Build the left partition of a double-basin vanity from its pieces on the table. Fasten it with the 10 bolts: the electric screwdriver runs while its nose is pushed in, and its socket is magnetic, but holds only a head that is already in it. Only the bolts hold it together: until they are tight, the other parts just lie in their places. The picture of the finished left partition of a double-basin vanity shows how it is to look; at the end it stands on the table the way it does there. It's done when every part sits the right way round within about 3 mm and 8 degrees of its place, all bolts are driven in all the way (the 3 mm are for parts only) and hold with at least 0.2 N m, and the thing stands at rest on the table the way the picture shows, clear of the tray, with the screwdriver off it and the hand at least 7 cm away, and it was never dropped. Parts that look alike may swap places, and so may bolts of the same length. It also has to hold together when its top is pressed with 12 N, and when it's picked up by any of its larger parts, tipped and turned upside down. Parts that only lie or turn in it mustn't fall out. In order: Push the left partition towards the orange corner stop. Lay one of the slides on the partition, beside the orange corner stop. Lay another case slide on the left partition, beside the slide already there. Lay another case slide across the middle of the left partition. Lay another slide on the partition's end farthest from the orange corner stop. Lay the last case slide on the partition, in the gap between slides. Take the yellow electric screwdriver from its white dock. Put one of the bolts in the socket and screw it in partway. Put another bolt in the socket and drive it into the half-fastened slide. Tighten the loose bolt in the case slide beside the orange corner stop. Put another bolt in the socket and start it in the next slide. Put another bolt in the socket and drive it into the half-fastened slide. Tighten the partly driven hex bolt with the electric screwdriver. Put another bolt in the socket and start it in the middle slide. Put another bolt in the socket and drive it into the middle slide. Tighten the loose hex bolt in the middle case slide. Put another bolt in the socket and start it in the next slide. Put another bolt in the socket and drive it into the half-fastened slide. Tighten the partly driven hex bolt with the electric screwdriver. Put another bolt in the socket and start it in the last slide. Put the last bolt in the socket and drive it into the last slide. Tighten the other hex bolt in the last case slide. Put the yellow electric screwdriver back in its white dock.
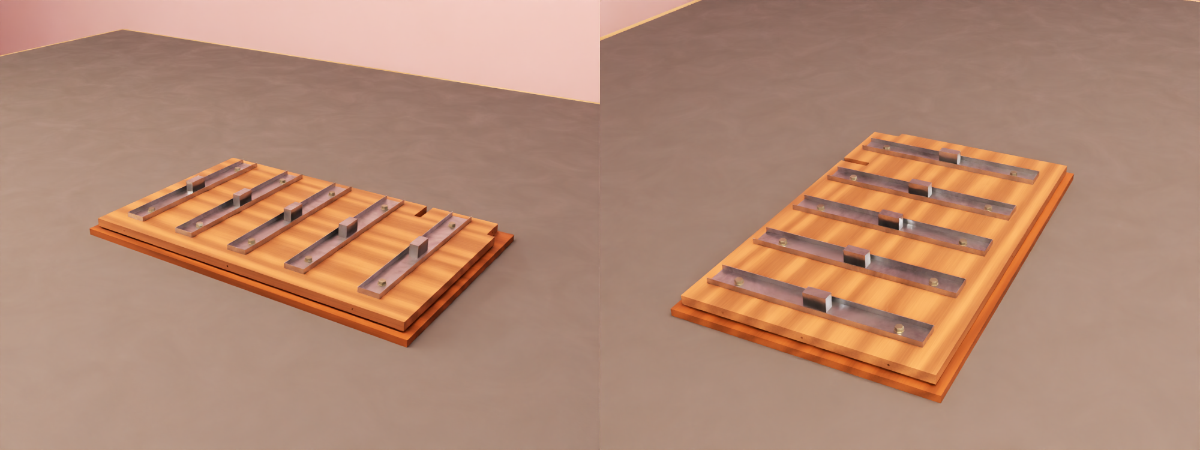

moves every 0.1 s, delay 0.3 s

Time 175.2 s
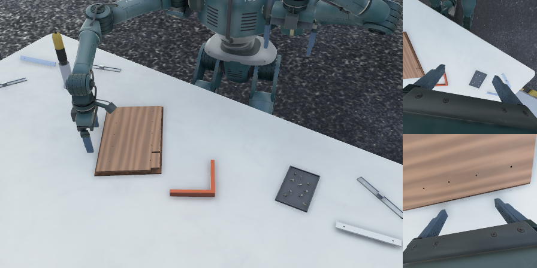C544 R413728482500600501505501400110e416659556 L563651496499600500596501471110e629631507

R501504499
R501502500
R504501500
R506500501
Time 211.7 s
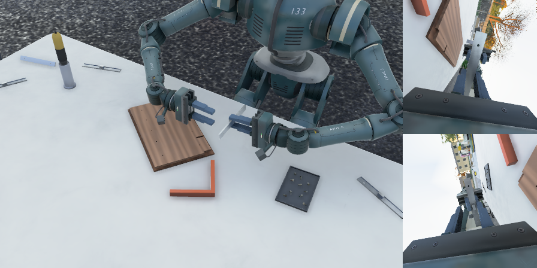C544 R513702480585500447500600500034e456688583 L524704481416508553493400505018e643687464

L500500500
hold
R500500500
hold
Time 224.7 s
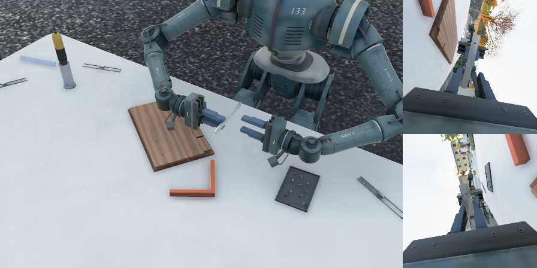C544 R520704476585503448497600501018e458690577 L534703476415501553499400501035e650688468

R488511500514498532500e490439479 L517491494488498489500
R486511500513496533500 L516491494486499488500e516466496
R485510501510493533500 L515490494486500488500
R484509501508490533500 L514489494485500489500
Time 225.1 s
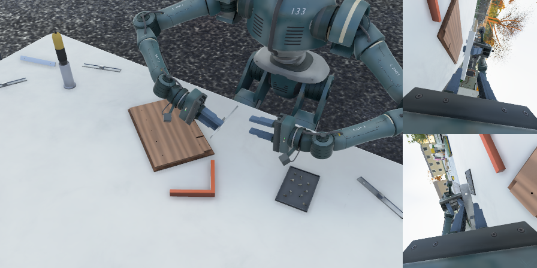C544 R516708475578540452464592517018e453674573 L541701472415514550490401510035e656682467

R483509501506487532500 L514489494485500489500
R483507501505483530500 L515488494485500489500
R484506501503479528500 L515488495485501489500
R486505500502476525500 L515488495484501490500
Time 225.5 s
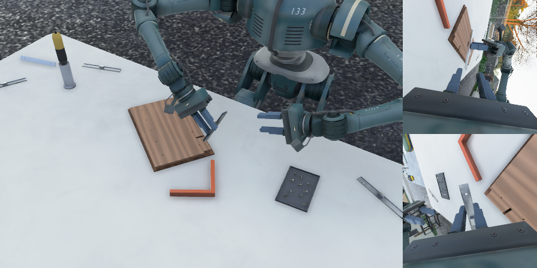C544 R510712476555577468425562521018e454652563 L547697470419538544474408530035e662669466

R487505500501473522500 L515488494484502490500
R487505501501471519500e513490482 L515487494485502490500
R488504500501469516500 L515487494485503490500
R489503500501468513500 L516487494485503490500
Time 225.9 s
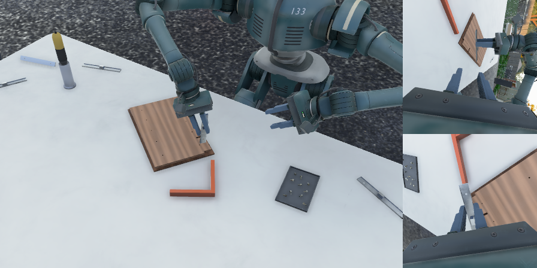C544 R503714476528595484404528495018e460642553 L553691468426558534461422549035e666660467

R491504501501467511500 L516487494485504490500
R490503500501466509500 L516486494486504490500
R492503499501465507500 L516485494486505490500
R493504499501465506500 L517485494486505491500
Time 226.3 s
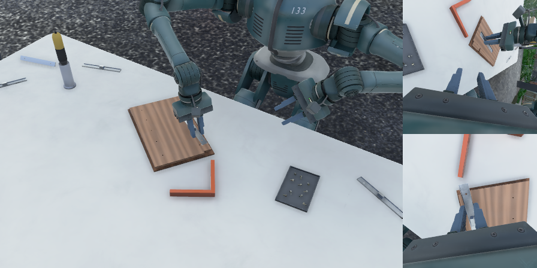C544 R498716476512599494412507453018e464639547 L560686465437575522453441566035e667655468

R495504499501465505500 L517485494486506491500
R495504500501465504500 L517485494487507491500
R496505500501465503500e502502497 L517484493487507490500
R496506500500465502500 L517484493488507491500
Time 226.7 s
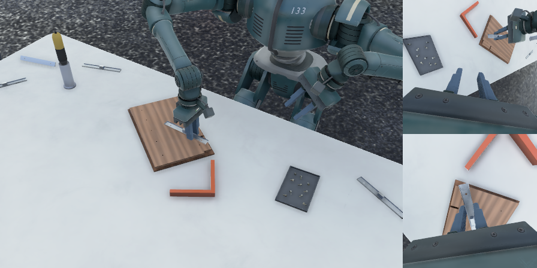C544 R495717476503600499446501416018e466641544 L567680462449586509451463579035e666651467

R497506499500465501500 L518483493489508491500
R497507499501465501500 L519483494489509492500
R497510499501469501500 L517484495491508493500
R499512499500474500500 L514487496493507495500
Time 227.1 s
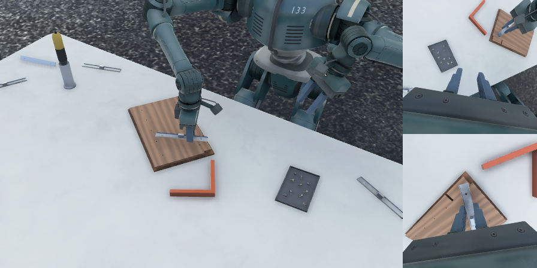C544 R493719475500600500493500400018e467642542 L574673459461592498456484589035e666647467

R499513499500482500500 L510491497495506496500
R499512500 L507494498497504498500
R500508500 L504497499499502499500
R501504500
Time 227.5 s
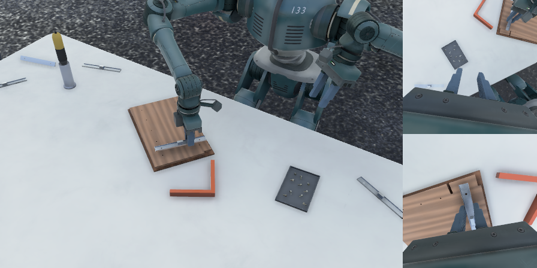C544 R492724475499600501535501406018e467646542 L581666457469595490466499594035e666644467

hold
hold
hold
hold
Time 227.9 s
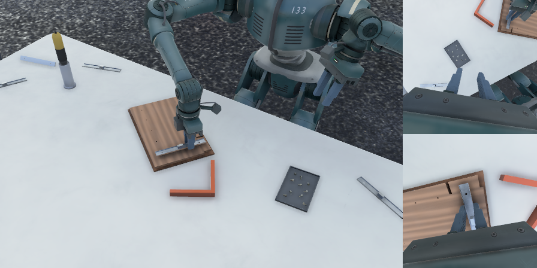C544 R492727475499600501538501408018e467648541 L582665457470595489469501595035e666644468

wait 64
R500502501
R500503501
R500504501501500501500
R500503500
R501504499
R500504499
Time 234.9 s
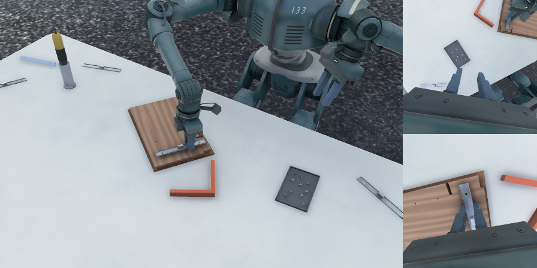C544 R492727475499600501538501407018e467648541 L582665457470595489469501595035e666644468

R500505500
R500505501
R500505501
R500500500
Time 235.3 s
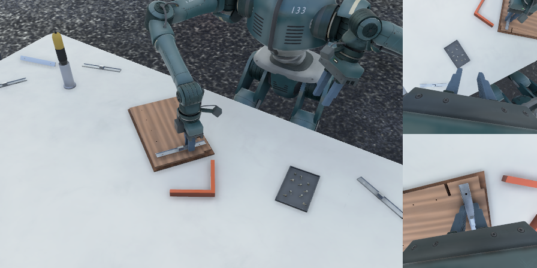C544 R493729475498600502538502408018e468649540 L582665457470595489469501595035e666644468

hold
hold
hold
hold
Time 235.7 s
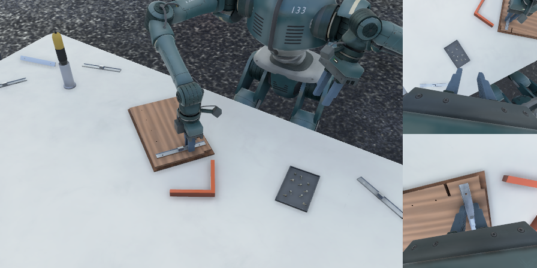C544 R493730475498600502538502408018e468650541 L582665457470595489469501595035e666644468

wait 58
R500500500500500500514
R500500500500500500512
hold
hold
hold
hold
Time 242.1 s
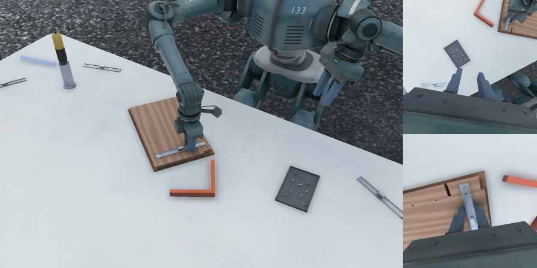C544 R493730475498600502538502408028e468649540 L582665457470595489469501595035e666644468

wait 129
R500500500500500500508
R499496501
R499491501
R498482502
R497474505500501500500
R488476516500503500500
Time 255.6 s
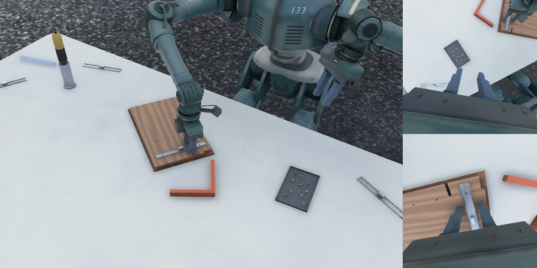C544 R492729475498600502538502408038e468649541 L582665457470595489469501595035e666644468

R477486530500505500500
R469495540500506500500
R467498543500507500500
R467499544500506500500e479495545
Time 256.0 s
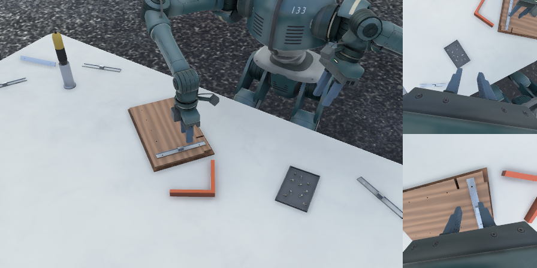C544 R489720480498600501535502406038e465644545 L582665457470595489469501595035e666644468

R467499544500506500500
R467499544501506500500
R467499544501507500500
R468500543500507500500
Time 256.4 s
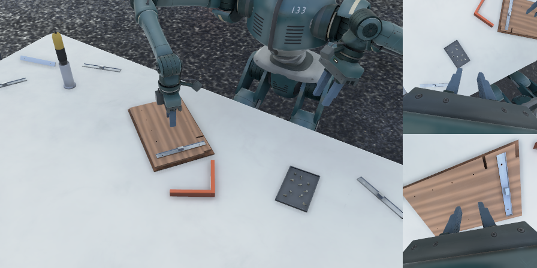C544 R475719497498600501527501404038e455642563 L582665457470595489469501595035e666644468

R468500542500506500500
R467501541500506500500
R465501541501506500500e501505545
R465501543501507500500
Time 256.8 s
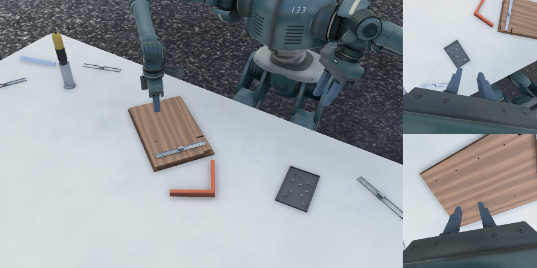C544 R462718516498600501517501402038e449643584 L582665457470595489469501595035e666644468

R467500544500507500500
R468500545500506500500
R467500545500506500500
R465500544500507500500
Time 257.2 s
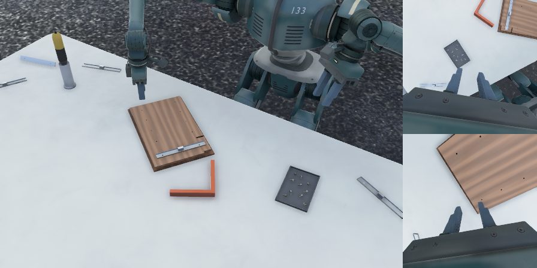C544 R447719533499600501508501400038e449646603 L582665457470595489469501595035e666644468

R465500544500507500500
R466500543500506500500
R467500543501506500500
R466500542501506500500
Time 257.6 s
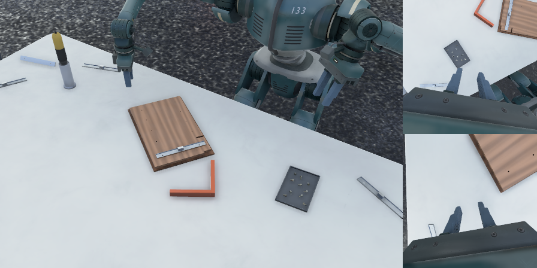C544 R433719552500600500499500400038e454651621 L582665457470595489469501595035e666644468

R466500543500507500500
R465501543500507500500
R465501542500506500500
R466501541500506500500
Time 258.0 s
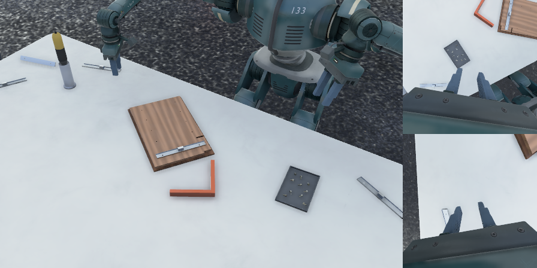C544 R419719569500600500490500400038e459654632 L582665457470595489469501595035e666644468

R467502541500507501500
R475510533501506501500
R485521521501504500500
R493523509
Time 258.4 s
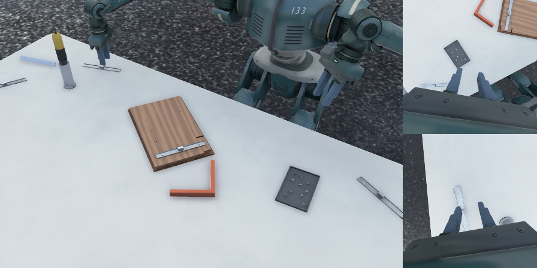C544 R405719587501600499481499402038e461656636 L582665457470595489469501595035e666644468

R497517502
R499509500500500501500
hold
R500501500
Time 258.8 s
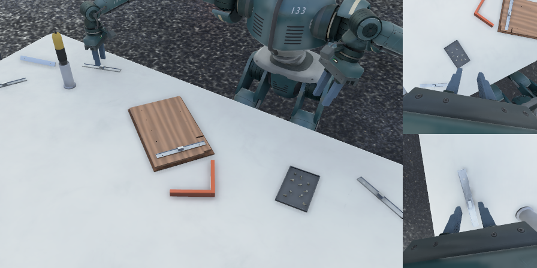C544 R399726595501600500476500403038e460655635 L582665457470595489469501595035e666644468

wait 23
R500501500
R500504500
R500506500
R500507500
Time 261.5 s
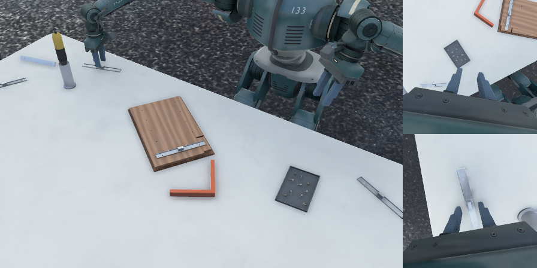C544 R399728595500600500476500403038e460655634 L582665457470595489469501595035e666644468

R499506500
R499506500
R500505500
R500505500
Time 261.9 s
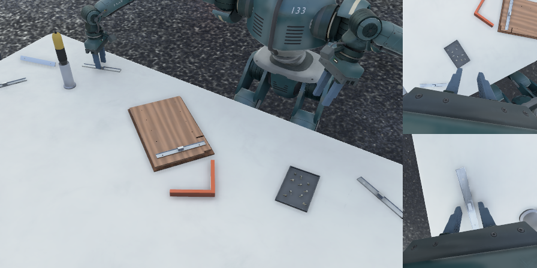C544 R399730595500600500476500403038e460655634 L582665457470595489469501595035e666644468

R500505500
R500505500
R500504500
R500504500
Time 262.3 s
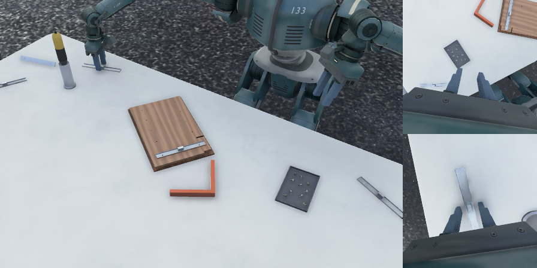C544 R398732595500600500476500403038e459655633 L582665457470595489469501595035e666644468

R500500500
hold
hold
hold
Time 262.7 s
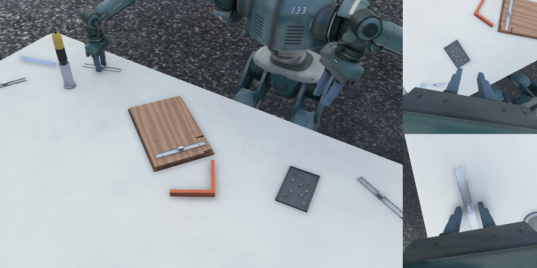C544 R398733595500600500476500403038e459655632 L582665457470595489469501595035e666644468

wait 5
R500500500500500500496
hold
R500500500500500500496
hold
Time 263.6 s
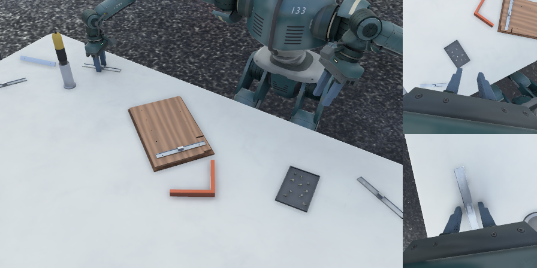C544 R398733595500600500476500403038e459655633 L582665457470595489469501595035e666644468

R500500500500500500496
hold
R500500500500500500496
hold
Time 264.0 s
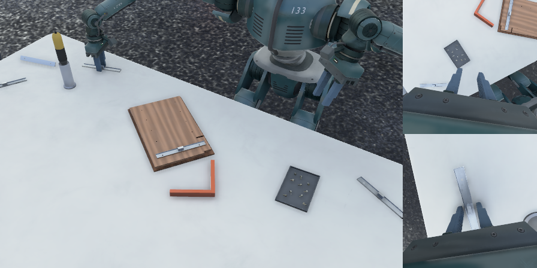C544 R398733595500600500476500403030e459655633 L582665457470595489469501595035e666644468

R500500500500500500496
hold
R500500500500500500496
hold
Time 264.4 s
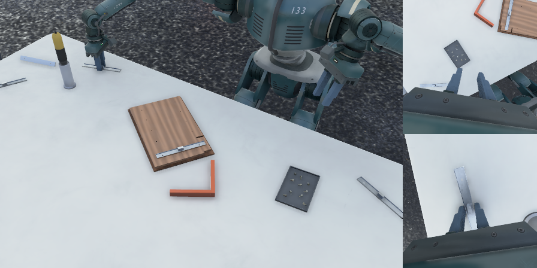C544 R398733595500600500476500403022e459655633 L582665457470595489469501595035e666644468

hold
hold
hold
hold
hold
R500500500500500500505
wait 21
R500498500
R500493500
R500485499
R500475499500501500500
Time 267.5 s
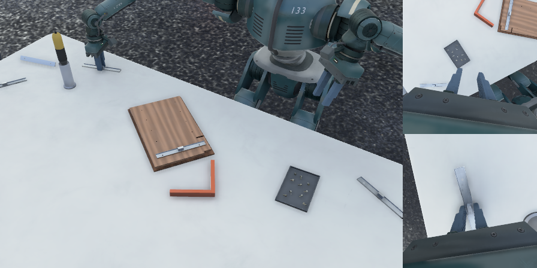C544 R398733595500600500476500403018e459655633 L582665457470595489469501595035e666644468

R503468496500504500500
R510468488500512500500
R517475478500519499500
R523485469500523499500
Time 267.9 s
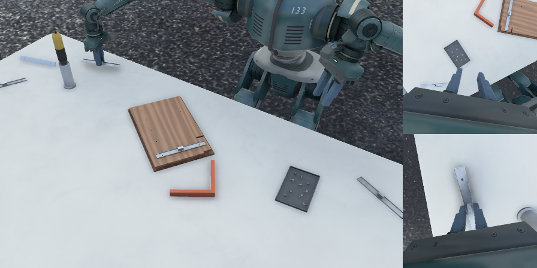C544 R399726594500600500475500403018e460655634 L582665457470595489469501595035e666644468

R526493464500524500500
R528498463500524500500
R528500463500524500500
R529499463499524500500
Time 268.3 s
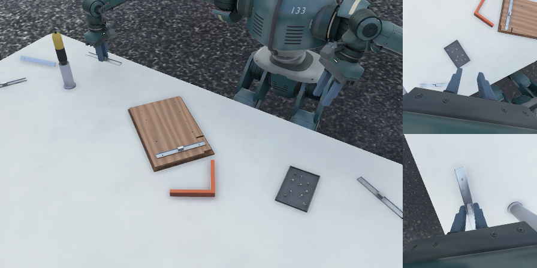C544 R406717585500600500450500414018e461655636 L582665457470595489469501595035e666644468

R529498462499524500500
R529499462500525499500
R529500462500525499500
R528500463500524500500
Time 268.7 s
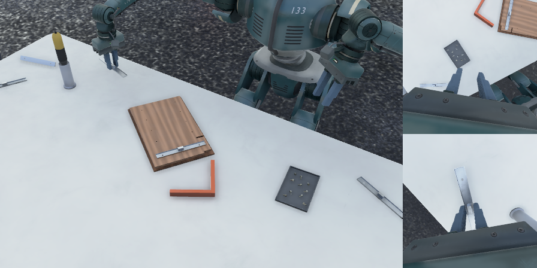C544 R418716569500600500423500436018e459654633 L582665457470595489469501595035e666644468

R527500463499524500500
R527500462499524500500e489492474
R527501462500524500500 Le500500500
R528501463500524500500e490492470
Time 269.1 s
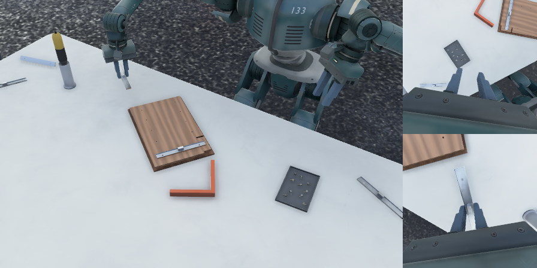C544 R430716554500600501406500466018e455653625 L582665457470595489469501595035e666644468

R529501465500525499500 Le499503499
R529499463499525500500e493491466
R528501462500524500500
R527499461500524500500
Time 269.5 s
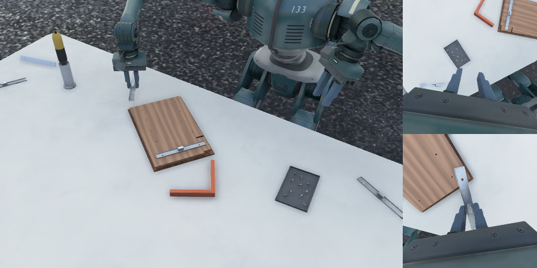C544 R442716539500600501400500500018e451651613 L582665457470595489469501595035e666644468

R527502463500524500500
R527502463499524500500e500495460
R528501462499524500500
R528499462499525500500
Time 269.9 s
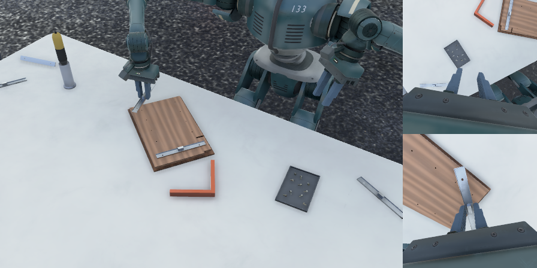C544 R453717523501600502406500534018e448648598 L582665457470595489469501595035e666644468

R529499463500525500500
R528500464500524500500
R527502464500524500500
R526503465499524500500e513499461
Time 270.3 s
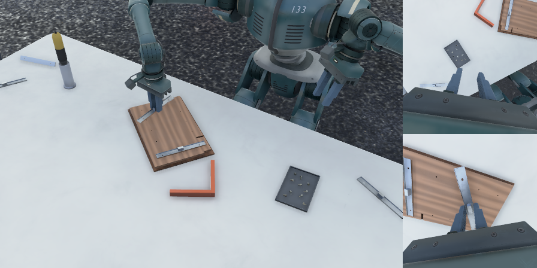C544 R465717508501600501424500565018e449647581 L582665457470595489469501595035e666644468

R523508469499522500500
R516517479499517500500
R509523490500511500500
R503519497
